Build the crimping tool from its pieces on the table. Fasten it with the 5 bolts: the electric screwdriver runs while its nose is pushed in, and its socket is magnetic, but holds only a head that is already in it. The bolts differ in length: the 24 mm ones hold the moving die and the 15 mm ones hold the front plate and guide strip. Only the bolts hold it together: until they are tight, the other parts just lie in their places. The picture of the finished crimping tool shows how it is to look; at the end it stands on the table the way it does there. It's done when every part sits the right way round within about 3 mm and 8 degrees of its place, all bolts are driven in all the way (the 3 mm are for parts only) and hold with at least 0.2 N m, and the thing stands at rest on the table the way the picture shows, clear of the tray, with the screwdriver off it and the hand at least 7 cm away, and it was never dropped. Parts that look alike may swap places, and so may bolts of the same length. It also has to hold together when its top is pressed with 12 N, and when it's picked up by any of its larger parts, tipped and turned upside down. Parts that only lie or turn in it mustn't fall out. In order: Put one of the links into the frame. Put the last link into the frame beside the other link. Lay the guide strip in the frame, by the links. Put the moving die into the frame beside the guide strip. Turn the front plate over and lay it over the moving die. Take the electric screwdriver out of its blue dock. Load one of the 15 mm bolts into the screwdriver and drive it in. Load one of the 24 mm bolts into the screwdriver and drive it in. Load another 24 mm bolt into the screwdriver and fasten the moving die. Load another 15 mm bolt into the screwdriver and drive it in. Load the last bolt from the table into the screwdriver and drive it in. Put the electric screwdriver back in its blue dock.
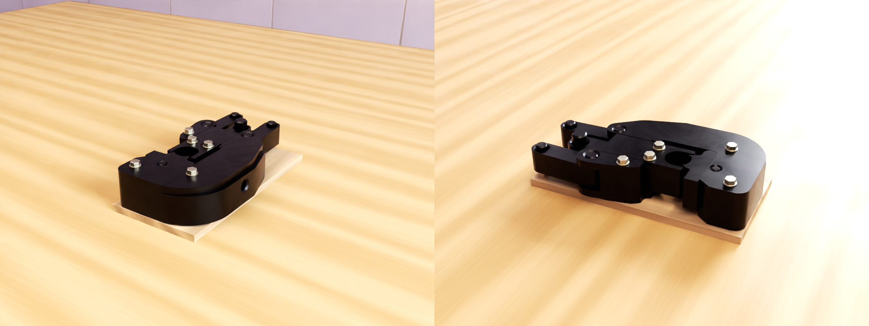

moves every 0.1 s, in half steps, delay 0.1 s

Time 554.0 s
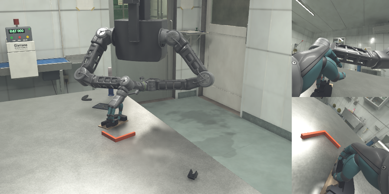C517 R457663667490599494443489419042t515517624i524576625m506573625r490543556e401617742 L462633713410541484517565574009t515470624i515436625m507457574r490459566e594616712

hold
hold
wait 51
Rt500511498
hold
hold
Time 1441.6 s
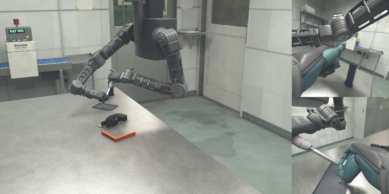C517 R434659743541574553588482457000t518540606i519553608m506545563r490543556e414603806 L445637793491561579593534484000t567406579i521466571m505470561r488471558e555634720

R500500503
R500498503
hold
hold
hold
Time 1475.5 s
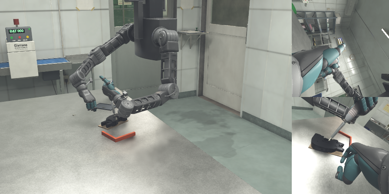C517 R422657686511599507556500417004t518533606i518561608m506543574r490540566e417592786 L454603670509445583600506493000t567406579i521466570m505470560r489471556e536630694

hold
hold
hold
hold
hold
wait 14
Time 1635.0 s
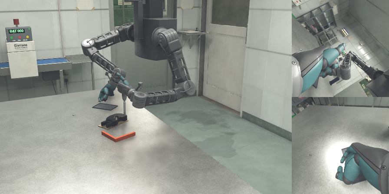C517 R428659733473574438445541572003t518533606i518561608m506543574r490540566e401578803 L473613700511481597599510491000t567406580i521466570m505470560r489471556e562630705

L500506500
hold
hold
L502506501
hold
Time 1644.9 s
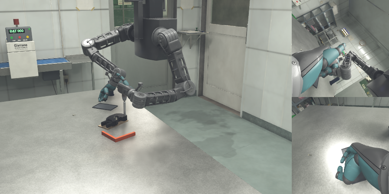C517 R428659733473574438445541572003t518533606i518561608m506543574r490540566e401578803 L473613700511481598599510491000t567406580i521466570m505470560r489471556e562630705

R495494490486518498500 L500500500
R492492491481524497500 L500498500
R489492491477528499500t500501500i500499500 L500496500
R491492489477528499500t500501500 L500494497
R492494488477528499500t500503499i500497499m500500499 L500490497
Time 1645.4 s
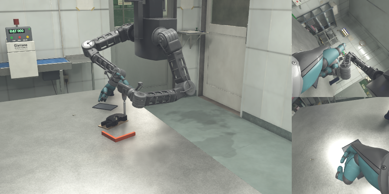C517 R426656731462564434459553575003t518533606i518561608m506543574r490540566e402581803 L473613699511480597599510491000t567406580i521466570m505470560r489471556e562630705

R492492485477530499500t501504498i501496498m500500497r500500497 L498486499
R492492485479530497500t500500501i500499500m500501500r500500501 L500482500
R492492485476530497500t500499501r500500501 L502480501
R492494488476528497500m500500502 L502480501
R491494489479528497500m500500501 L502478501
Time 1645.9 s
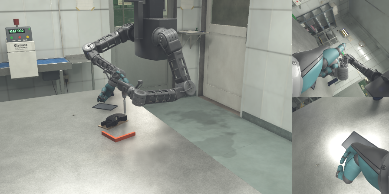C517 R423654727444551434481569570001t518536606i518559608m506544573r490540566e404586804 L473609699511479597599510491000t567406580i521466570m505470560r489471556e562630705

R492496491479530497500 L497474500500500500500
R492494491479530497500 L493474496
R492494491479528497500 L488478489501496498500
R492494491477528496500 L482482487504494498500
R494494492476528497500 L476490485503494500500
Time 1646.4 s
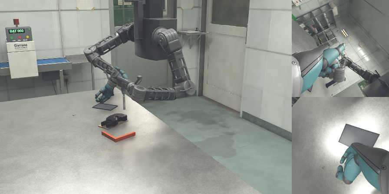C517 R420652725428540442500582557001t518535607i518559608m506543574r490540566e406591804 L471603698510478597599509492000t567406580i521466570m505470560r489471556e561629703

R492494493479530497500 L472496483504492498500
R490494494479530497500 L472498481504492498500
R491496495477528496500 L473498479506492500500
R493496496477528496500 L473498479504492498500
R493498496479530497500 L473498482504490498500
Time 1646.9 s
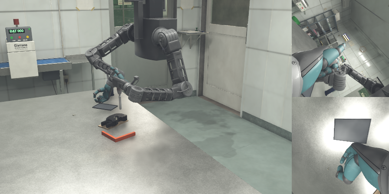C517 R417650723414530458517593532001t518535607i518559608m506543574r490540566e409596805 L463601693502473596600508500000t567406580i521466570m505470560r489471556e555631701

R494498495479530497500 L473496482504490498500
R495500496477528496500 L470498482504492498500
R494498498477528496500 L470498482504492498500
R493498496479528497500 L470498482504492498500
R495498496479528497500 L470498482504492498500
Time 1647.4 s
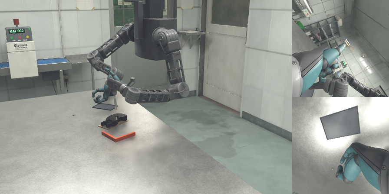C517 R415649723406527478526596506001t518535607i518559608m506543574r490540566e412600805 L455600688494468595599506508000t567406580i521466570m505470560r489471556e550631701

R495498496477530496500 L472498483504492498500
R495498496477530496500 L472498483504492498500
R495500496477528496500 L472498483504492498500
R497502495479528497500 L473498482505492497500
R495500496479530497500 L473498482505492497500
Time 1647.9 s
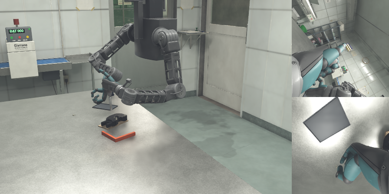C517 R414649723404527496527594481001t518535607i518559608m506543574r490540566e414604805 L448600684488464593599504515000t567406580i521466570m505470560r489471556e546632700

R495502496478530494500 L472498483504492498500
R497502497478528494500 L472498483504492498500
R497500497479528497500 L472496483504494498500
R495502496479530497500 L470496482505494497500
R494502495477530496500 L470496482505492497500
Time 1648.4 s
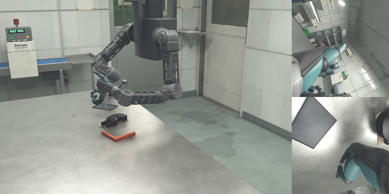C517 R413649723407532517521587455001t518535607i518559608m506543574r490540566e418608805 L440599679481460590598502521000t567406580i521466570m505470560r489471556e541632699

R495502496477528496500 L470496482504492498500
R496502499479528497500 L472496483504492498500
R497504497479530497500 L472496481505492497500
R497504495479530497500 L472496481505494497500
R497504495479528497500 L472494483504494498500
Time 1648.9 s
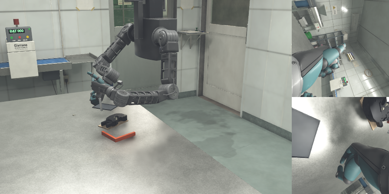C517 R412651723416540535508574433001t518535607i518559608m506543574r490540566e422611805 L431598674474455586596498528000t567406580i521466570m505470560r489471556e535632698

R497504497486518498500 L481496491
L493498499500498497500
hold
R503500500500500500500 L500500500
R500500500
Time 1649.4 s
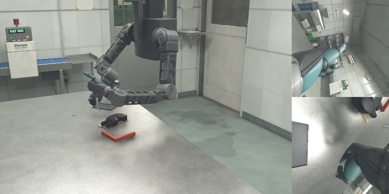C517 R412651723422546542499567425001t518535607i518559608m506543574r490540566e424613804 L427598672471454584595496531000t567406580i521466570m505470560r489471556e533631697

hold
hold
R498502499493510499500 L491496492500498500500
R497502497486522498500 L478494486500494500500e488494487
R497502495481528497500 L470492482501494498500
R495502493479530497500 L469496481503494497500
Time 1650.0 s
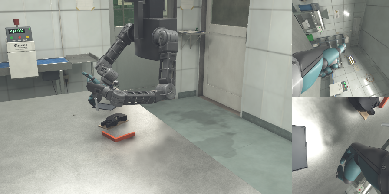C517 R412652723425549546493563422001t518535607i518559608m506543574r490540566e425614804 L425597670469454583595496532000t567406580i521466570m505470560r489471556e531631696

R497504495477530496500 L469498484504494495500
R497504495479530497500 L469500486505492497500
R495504493477530499500 L469498486505492497500
R494504495477528499500 L469496486505494497500
R494504495480528499500 L469496486504494495500
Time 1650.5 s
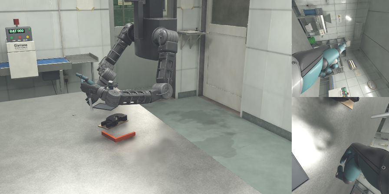C517 R411653721441561553471546416001t518535607i518559608m506543574r490540566e429617803 L416597665463451579592492538000t567406580i521466570m505470560r489471556e525629694

R495506493480530499500 L469496486504494495500
R495506493479530497500 L471494485504494498500
R494504495479530497500 L471492485504492498500
R493504496479530500500 L468494488504492495500
R494506495479530500500 L470496489504494495500
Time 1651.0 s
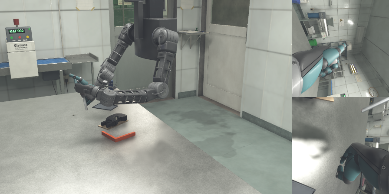C517 R410655720458573554448530420001t518535607i518559608m506543574r490540566e433619803 L408596661458449575590488543000t567406580i521466570m505470560r489471556e519628694

R492504493479530500500e508502497 L470496489505494497500
R490504494480530499500 L468494488505494497500
R490502494480530499500 L465496488504494495500e485490487
R492504493479530500500 L468498488504494495500e492488479
R492504493479530500500 L469496486504494495500
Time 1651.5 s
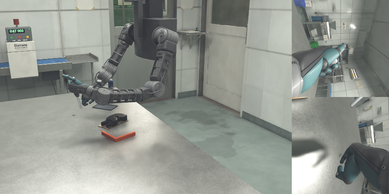C517 R409657718474583549427516434001t518535607i518559608m506543574r490540566e436620802 L399595658452447570587483547000t567406580i521466570m505470560r489471556e514626692

R491504498480530501500e507502498 L468494485504494495500
R489506498480530501500e492496501 L465494488504494495500
R487506499479530500500 L467494489504494495500
R487504499479532500500 L468492491504494495500
R491504498480532501500e493496499 L470494492504494495500
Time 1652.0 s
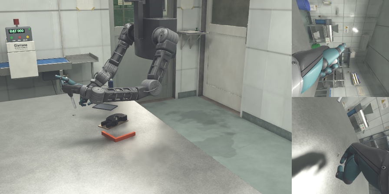C517 R407659717486592537411504455001t518535607i518559608m506543574r490540566e437621801 L390594655447446565584478550000t567406580i521466570m505470560r489471556e508622690

R490506496480530501500 L470494492504494495500
R483504498482530503500 L467492492504494495500
R486504498480532501500e495496496 L468490491504494495500
R489504498480532501500e486490498 L468492491505494494500
R484504500482530503500 L467492492502494494500
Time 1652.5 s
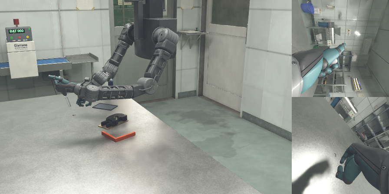C517 R404660716493597522401497484001t518535607i518559608m506543574r490540566e437620801 L381592652442445560580474554000t567406580i521466570m505470560r489471556e502619689

R486506501482530503500e501500498 L466492494502494494500
R489508501480532501500e494496500 L467494495504494495500
R487504499480532504500 L467492492504494495500
R485504502480532504500 L467492492502494494500
R488508505482530503500e503504503 L470490492502494494500
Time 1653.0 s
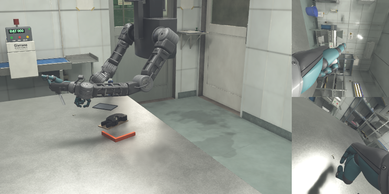C517 R400662715494600504402494518001t518535607i518559608m506543574r490540566e437620800 L371590650436446554576468557000t567406580i521466570m505470560r489471556e495614688

R486510507483530504500e489496504 L473492495502494494500
R482510508482532505500 L473490495502494494500
R482510508482532505500 L476490495503496497500
R485510508483532504500e503502500 L480494496503496497500
R485510508483532504500e492494501 L483496495501496496500
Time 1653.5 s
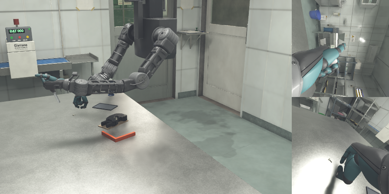C517 R396664717490599490410495544001t518535607i518559608m506543574r490540566e437620801 L364588649432447550572464559000t567406580i521466570m505470560r489471556e491611688

R482510508483530507500 L484494497501496496500
R486506504488524505500 L487496497
R493506502490516502500 L491498498
R496504502494510500500 L494498498501500498500
hold
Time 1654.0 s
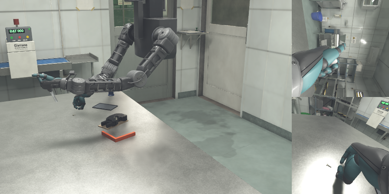C517 R392666718482596480424499565001t518535607i518559608m506543574r490540566e437620800 L361587648430448548570462561000t567406580i521466570m505470560r489471556e488608687

L498500499
hold
hold
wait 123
R494502489499502502500e488490489
R486508477499504502500e481476473
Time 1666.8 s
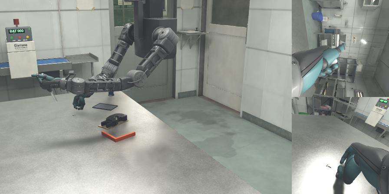C517 R392667718482596480425500566001t518535607i518559608m506543574r490540566e437620800 L360587647430448548570462561000t567406580i521466570m505470560r489471556e488608687

R479516469500506500500e485468460
R479526466500506500500e491464452
R487530475500504500500
R495526490e496486483
R500516500
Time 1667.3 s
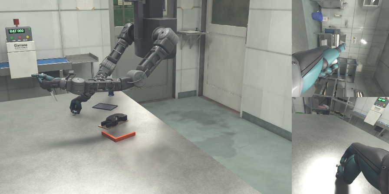C517 R387672711480596481428499570001t518535607i518559608m506543574r490540566e434613791 L360587647430448548570462561000t567406580i521466570m505470560r489471556e488608687

R497506503
hold
hold
hold
hold
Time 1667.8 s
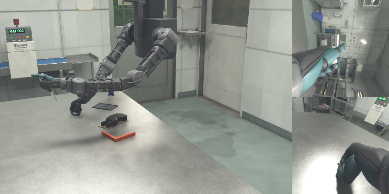C517 R387674711480596481428499570001t518535606i518559608m506543574r490540566e434612790 L360587647430448548570462561000t567406580i521466570m505470560r489471556e488608687

hold
hold
R500504500
R500508500
R500510500t499499500
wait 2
R502506501t500500501
Rt500502500i500498499m500500499r500500499
Rt501505498i501496498m500500497r500500497
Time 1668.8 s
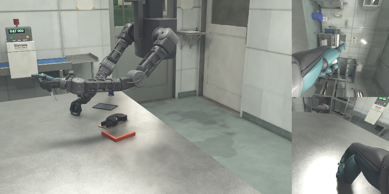C517 R387674711480596480428499570001t517535605i518559607m506544574r490540566e434612790 L360587647430448548570462561000t567406580i521466570m505470560r489471556e488608687

Ri501495498 L500498500
Rm500500497r500500497
Rt500502500m500500497r500500497
R500504500m500500497
Ri500498500m500500497r500500497
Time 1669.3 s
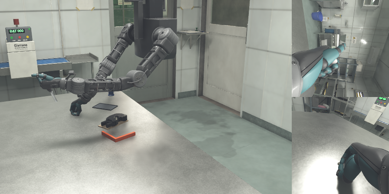C517 R387675711480596480428499570000t518540604i519555605m506544569r490540561e434612790 L360587647430448548570462561000t567406580i521466570m505470560r489471556e488608687

R500506500t500502500m500500497r500501497
Rm500500497
Rm500500497r500501498
Rr500501498
Rm500501498
R502504501r500501499
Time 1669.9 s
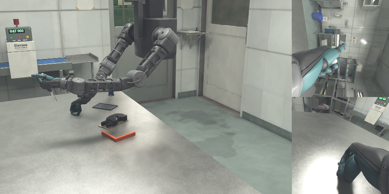C517 R387675711480596480428499570000t518540604i519555606m507544564r490542556e434612790 L360587647430448548570462561000t567406580i521466570m505470560r489471556e488608687

Rm500501499r500501499
Ri500497500
hold
Rt500503500
Rt500501500i500499500
Rm500500501r500500501e571532488
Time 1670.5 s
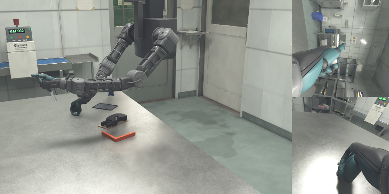C517 R387675711480596480428499570000t518540604i519554606m507545563r490543556e434612790 L360587647430448548570462561000t567406580i521466570m505470560r489471556e488608687

Rm500500502r500499502
Rt500503500i500497499
R500506503
Rt500503499
Rr500501499
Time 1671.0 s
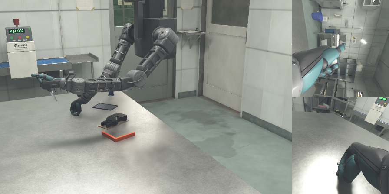C517 R387675711480596480428499570000t518540605i519554607m507545565r490542558e443616789 L360587647430448548570462561000t567406580i521466570m505470560r489471556e488608687

Rm500500499
Ri501497498
R500504503t500504499m500500498
R500490500r500500499e490498502
R498476496499498502500e479496508
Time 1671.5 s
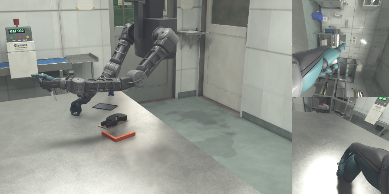C517 R388674711480596481428499570000t518540605i519554607m507545563r490543556e442616789 L360587647430448548570462561000t567406580i521466570m505470560r489471556e488608687

R495466488490494505500i500496498e472500520
R492470479481488507500e471504530
R491476474476482509500e470504535
R489480470475480510500i501495498e471502533
R489482467474480512500
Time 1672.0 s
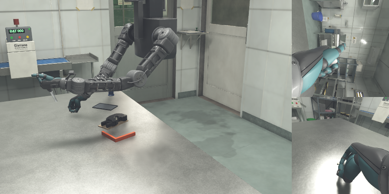C517 R385667705477590463420504560000t518540605i519554607m507545563r490543556e434616796 L360587648430448548570462561000t567406580i521466570m505470560r489471556e488608687

R489484467472480510500t501504498
R489486470472480510500
R487486470471482512500
R488486468471482512500e486502525
R488486468474480512500
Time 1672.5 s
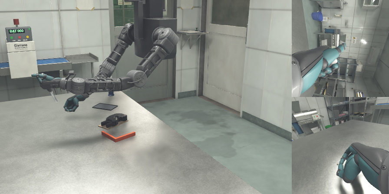C517 R383662696477576439411508545000t518540606i519554607m507545563r490543556e432618802 L360587648430448548570462561000t567406580i521466570m505470560r489471556e488608687

R487486470474480512500
R487486470471480512500
R488486468471480512500
R485486468474480512500
R484486467474482512500
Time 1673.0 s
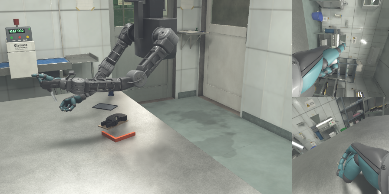C517 R379657685484554417403506523000t518540606i519554607m507545563r490543556e429618807 L360587647430448548570462561000t567406580i521466570m505470560r489471556e488608687

R484488467475484510500
R488492474482486508500
R492494485488490505500
R495496493
hold
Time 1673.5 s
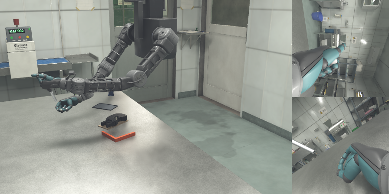C517 R376655679491540409401503511000t518540606i519554607m507545563r490543556e429617805 L360587648430448548570462561000t567406580i521466570m505470560r489471556e488608687

hold
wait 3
Rt501506497i501495497
Rt501509495i502492495m500500501
Rt501510494i502491494
Rt501510494i501490494
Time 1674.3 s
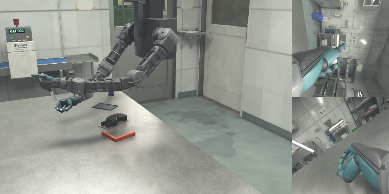C517 R376655679490540409401502512000t518541606i521554607m507545563r490543556e429617805 L360587647430448548570462561000t567406580i521466570m505470560r489471556e488608687

Rm500500499
hold
Rt502511493
hold
hold
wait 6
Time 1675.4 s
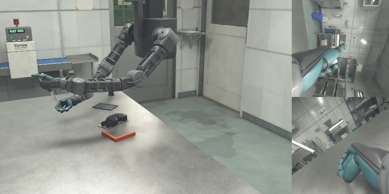C517 R376655679490540409401502512000t517540606i519554607m507545562r490543556e429617805 L360587647430448548570462561000t567406580i521466570m505470560r489471556e488608687

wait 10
Rt503511493
hold
hold
Rt502511493i502491495
hold
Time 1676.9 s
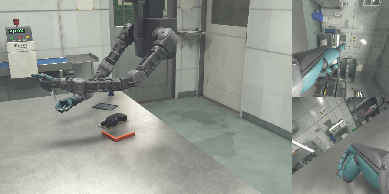C517 R376655679490540409401502512000t518540606i519554607m507545562r490543556e429617805 L360587647430448548570462561000t567406580i521466570m505470560r489471556e488608687

hold
hold
hold
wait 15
Rt502511492
hold
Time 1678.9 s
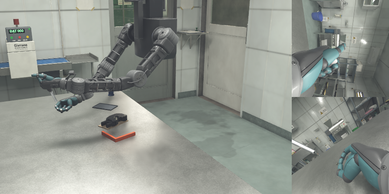C517 R376655679490540409401502512000t519540606i521554608m507545562r490543556e429617805 L360587647430448548570462561000t567406580i521466570m505470560r489471556e488608687

hold
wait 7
Rt503512492
hold
hold
hold
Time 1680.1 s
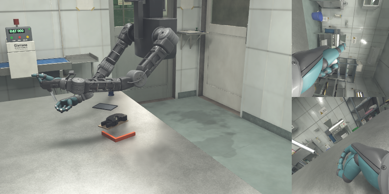C517 R376655679490540409401502512000t519541606i521554608m507545562r490543556e429617805 L360587647430448548570462561000t567406580i521466570m505470560r489471556e488608687

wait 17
Rt503512492
hold
hold
hold
hold
